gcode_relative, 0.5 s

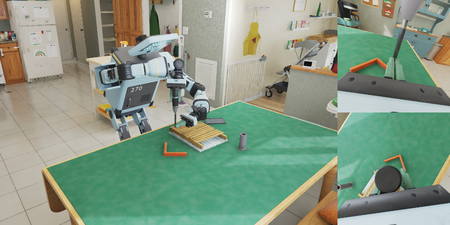R 593 -82 296, 35 -37 -86, -73 -68 0, 36. L 592 -70 125, -4 -99 -15, -100 4 0, 2. Base. Camera 1716 -1017 804, -73 57 -37, 62 78 0

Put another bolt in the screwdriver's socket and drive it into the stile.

T1 G91 G1 X0.2 Y-0.4 Z0.6 A-0.1 B0.2 C-0.1 S26.4
T2 G91 G1 X-0.3 Y0.7 Z-0.4 A0.0 B0.0 C0.0 S15.8
